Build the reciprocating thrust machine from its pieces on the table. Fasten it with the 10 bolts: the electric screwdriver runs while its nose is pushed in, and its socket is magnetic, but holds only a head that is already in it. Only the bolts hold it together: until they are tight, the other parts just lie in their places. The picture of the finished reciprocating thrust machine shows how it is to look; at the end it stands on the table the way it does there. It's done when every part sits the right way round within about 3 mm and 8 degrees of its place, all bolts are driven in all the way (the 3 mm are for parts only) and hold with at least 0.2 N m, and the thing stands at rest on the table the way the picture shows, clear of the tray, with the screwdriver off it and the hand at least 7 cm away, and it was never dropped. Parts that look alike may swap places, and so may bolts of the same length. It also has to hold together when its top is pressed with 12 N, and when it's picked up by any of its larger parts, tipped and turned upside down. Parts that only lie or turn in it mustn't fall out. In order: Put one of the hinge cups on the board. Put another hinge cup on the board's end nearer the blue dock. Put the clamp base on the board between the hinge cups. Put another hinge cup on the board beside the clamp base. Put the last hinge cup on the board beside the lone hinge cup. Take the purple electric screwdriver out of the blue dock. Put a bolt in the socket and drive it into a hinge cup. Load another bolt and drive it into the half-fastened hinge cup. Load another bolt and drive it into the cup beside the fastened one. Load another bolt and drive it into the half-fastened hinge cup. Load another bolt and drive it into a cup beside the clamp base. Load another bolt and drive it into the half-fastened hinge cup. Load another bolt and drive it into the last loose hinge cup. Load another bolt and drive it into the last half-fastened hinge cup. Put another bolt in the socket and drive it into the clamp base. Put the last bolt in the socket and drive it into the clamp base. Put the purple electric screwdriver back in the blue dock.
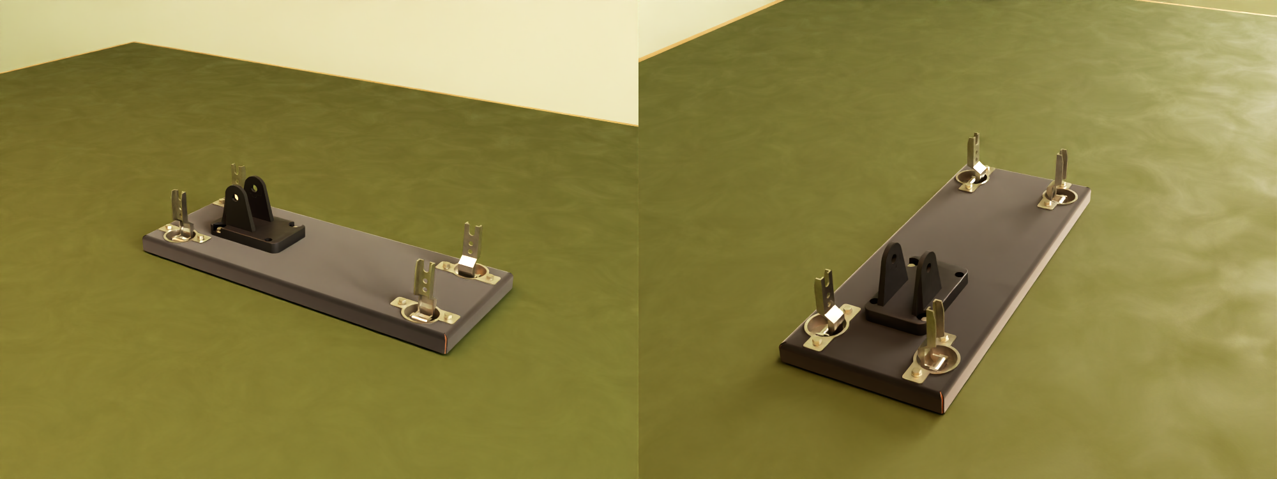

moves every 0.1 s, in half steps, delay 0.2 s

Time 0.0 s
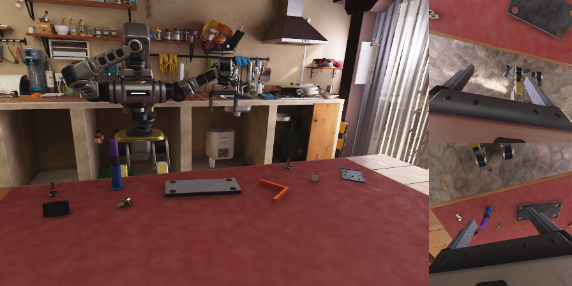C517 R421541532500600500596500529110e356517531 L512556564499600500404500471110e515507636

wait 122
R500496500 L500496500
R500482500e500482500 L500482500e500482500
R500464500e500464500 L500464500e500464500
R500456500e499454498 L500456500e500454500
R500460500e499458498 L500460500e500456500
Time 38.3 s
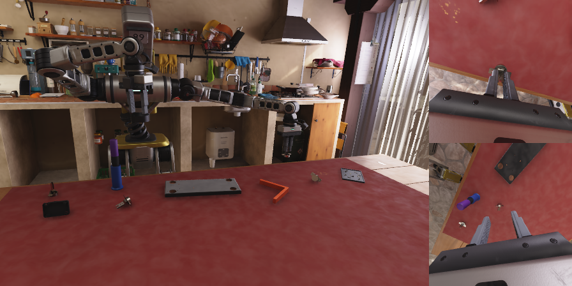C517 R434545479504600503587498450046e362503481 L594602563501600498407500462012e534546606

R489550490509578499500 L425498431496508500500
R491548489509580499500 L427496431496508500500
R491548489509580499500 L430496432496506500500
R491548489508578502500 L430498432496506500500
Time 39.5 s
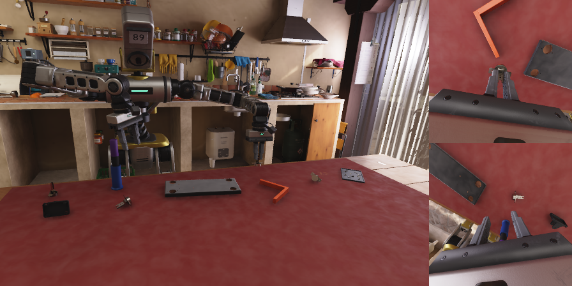C517 R429574473512599510445515418046e351514478 L551600523501600492403499475012e536546600

R488548488513576506500 L428496433496508498500
R487548486515578505500 L427494431497506499500
R490548487515578505500 L433502437495506499500
R491548489515576505500e495510499 L442516444492506498500
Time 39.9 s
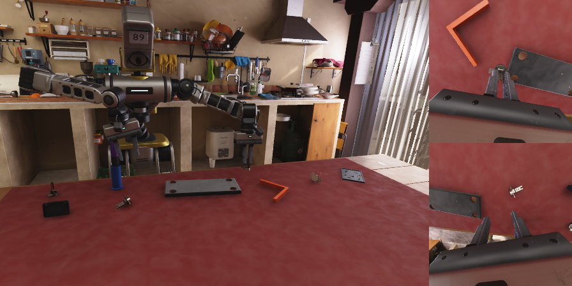C517 R427584470514598513410518460046e349517477 L536600509502599489402500480012e534558588

R491550489516576507500 L455532459490504499500
R491550489517578509500 L471544475487502498500
R490550492517578509500 L486548487487502498500
R490550492517576509500 L496542498490502499500
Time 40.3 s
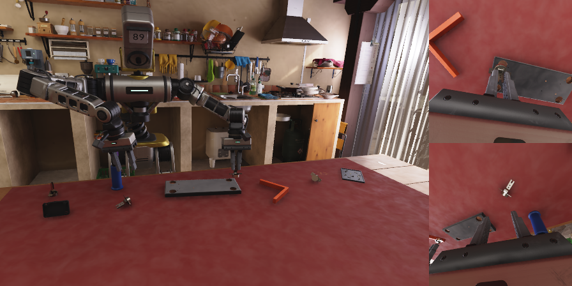C517 R425595468518597515403515518046e348520477 L525605498503598483401500484012e531566577

R493552492516570507500 L498528501493500500500
R497558495515558505500 L501512502
R501554497510540506500
R504546502505522504500
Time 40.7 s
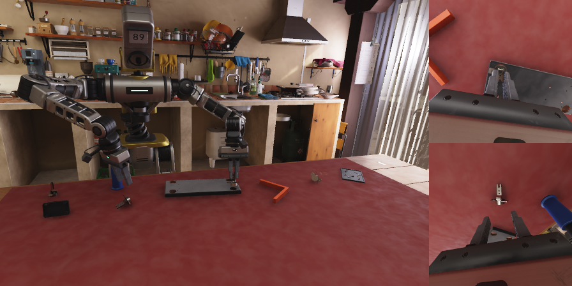C517 R423608466521596517430503571046e348527476 L523612497504597476401500484012e529569582

R505530504 L500500500
hold
hold
hold
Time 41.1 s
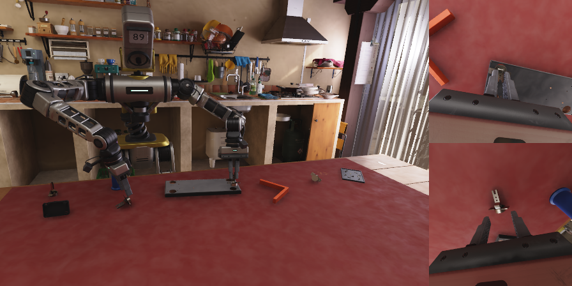C517 R424615466521596517437500578046e350530476 L524612497504597476401500484012e529569582

hold
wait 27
L500506500
L500510500501500502500
L501512502
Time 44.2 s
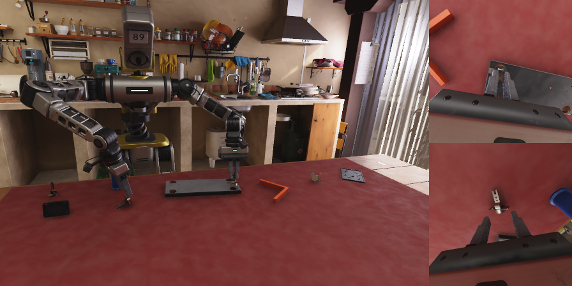C517 R424615466521596517437500577046e350530476 L524612497504597476401500484012e529569581

L501510502501500502500
L500510500
L499510498
L500510500
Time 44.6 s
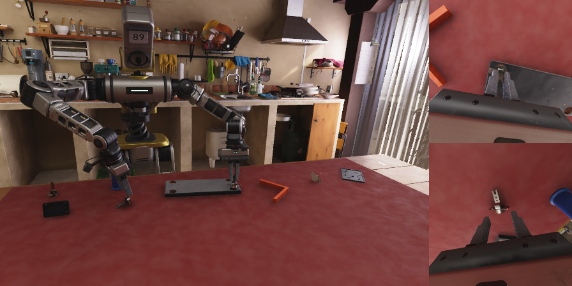C517 R424615466521596517437500577046e350530476 L524615498503597477401499484012e529570582

L499508503
L499506503
L500502504
L500502504
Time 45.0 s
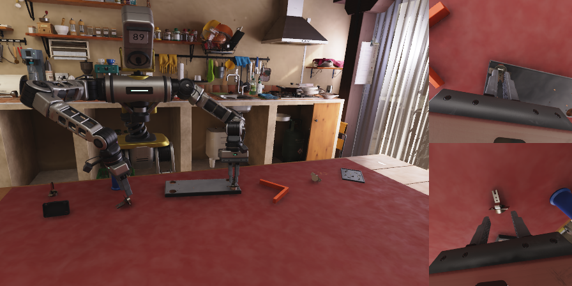C517 R424615466521596517437500577046e350530476 L524617498503597477401499484012e528571582

L500502504502500499500
L501502502507500500500
L503504498513500502500
L503506498515500503500
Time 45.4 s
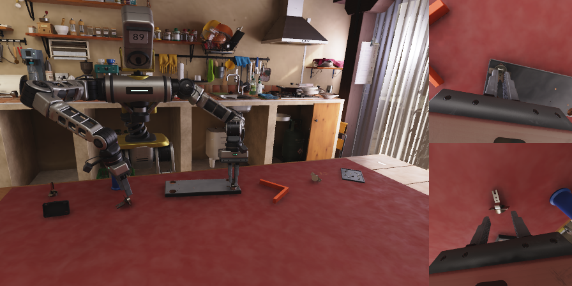C517 R424615466521596517437500577046e350530476 L523617498503597478401499484012e529570583

L502504496517500502500
L502504496519500501500
R502502499 L502504496517500502500
L502504496515500503500
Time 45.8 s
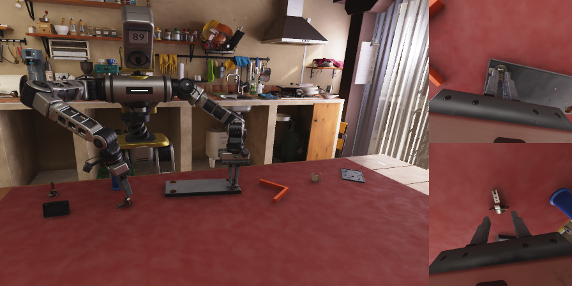C517 R424615466521596517437500577046e350530476 L524618498500600492401499484012e527572574

L501504497513500502500
L501504497
L501506497
L502506499500500500500
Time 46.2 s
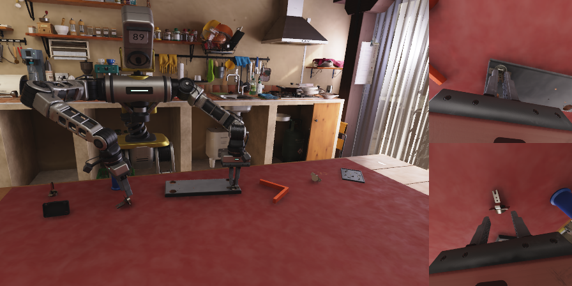C517 R424615466521596517437500577046e350530476 L524619497499600501401499484012e526572569

L502506499
R500500500
hold
hold
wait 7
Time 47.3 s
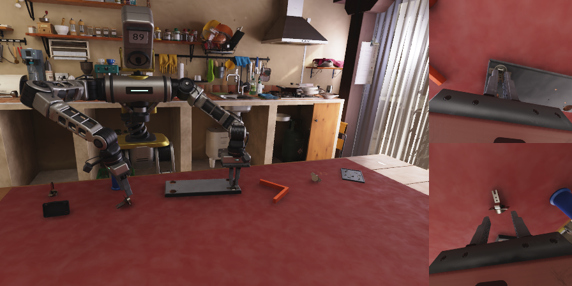C517 R424615466521596517437500577046e350530476 L524619497498600501401499484012e526572568

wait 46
R502504499
R505512501502500499500
R508522507
R508526507
R507528505
R507528505
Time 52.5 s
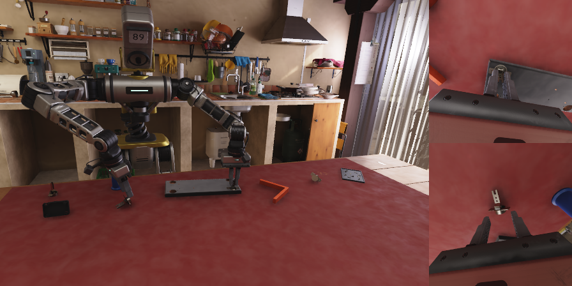C517 R425617467522596518437500577046e351532475 L524619497498600501401499484012e526572568

R506528506
R506526506
R506522503
hold
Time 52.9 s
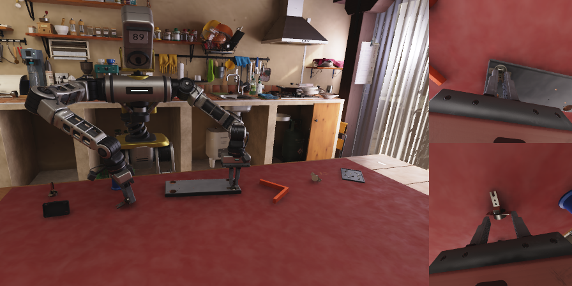C517 R426623468521596518437500578046e353535475 L524619497498600501401499484012e526572568

hold
R500500500500500500460
R500500500500500500460
R500500500500500500460
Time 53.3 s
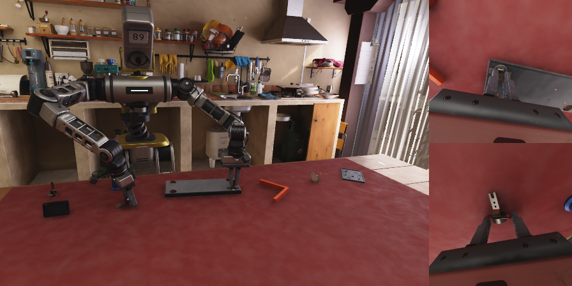C517 R427626469521596518437500577046e355537475 L524619497498600501401499484012e526572568

R500500500500500500490
R502500499500500500490
R502500499500500500490
hold
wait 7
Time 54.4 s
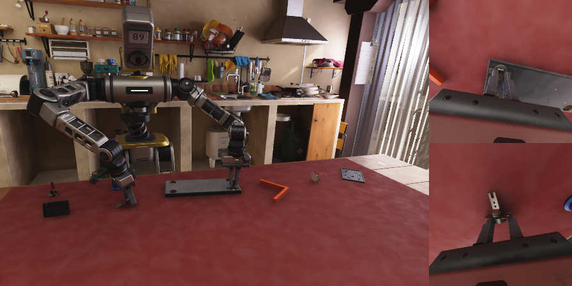C517 R427626469522596518437500577028e355537475 L524619497498600501401499484012e526572568

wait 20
R499496498 L500504500500500500514
R500480496 L500500500
R499458494 L500496500
R497432495
R495418496499496498500e480450502
R496420498495486496500
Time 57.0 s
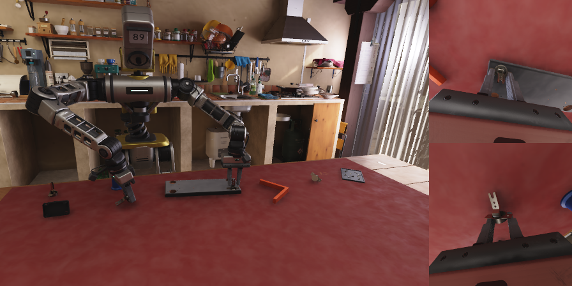C517 R427622468522596518437500577028e353534475 L524619497498600501401499484026e526572568

R501432502490472492500 L500494500
R507452505484456484500 L502478499
R511472507479444480500 L502460499
R514486508476440479500 L499442498e512474493
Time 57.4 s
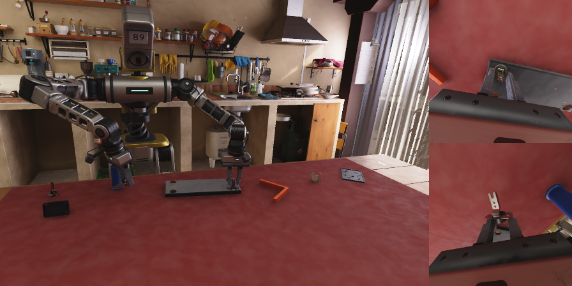C517 R426605468523596516429506570028e349525476 L524618497498600501401499484026e526572568

R515494510475438480500 L486430496500496504506e518460487
R515498510472438479500 L462432487504486514500e516456477
R514500508470440480500 L439442478505476525500e509460464
R514498508468440481500 L419454469510466533500e501468458
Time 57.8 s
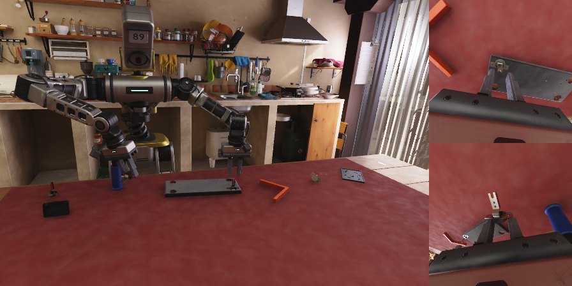C517 R429600469532594511409527530028e345525477 L523606497497600501401498483027e528567566

R514496508468440484500 L407462464513460539500e496474454
R514496508466442485500 L402464462516460539500e489482453
R515496510466442485500 L399464462519462540500
R515496510463442484500 L400464464521462541500
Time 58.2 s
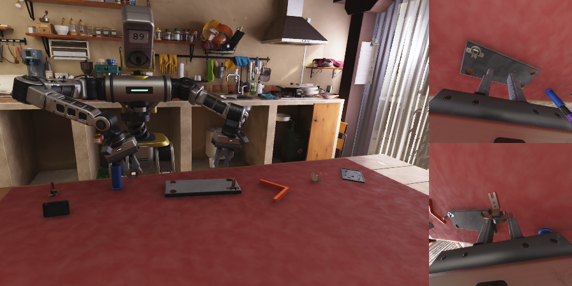C517 R432600471540591506411541479028e342527477 L506595490474597505411478459032e529559557

R514496508461444485500 L403464464525462539500
R514496508461444488500 L404462466527464538500e469512458
R515496510459444489500 L402462467528468537500
R515496510457446490500 L402468467529472534500
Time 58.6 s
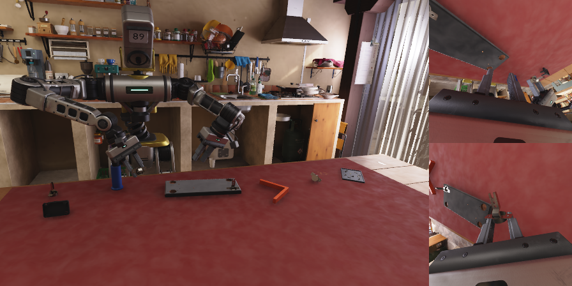C517 R435599473549587500435537433028e340528478 L485587483446583508436465432032e523561547

R512496509457450490500e500492500 L408480470526478529500
R511498507463456492500 L421500479518484522500
R510498506471466494500 L437516491510490513500
R505500504485482497500 L453524499
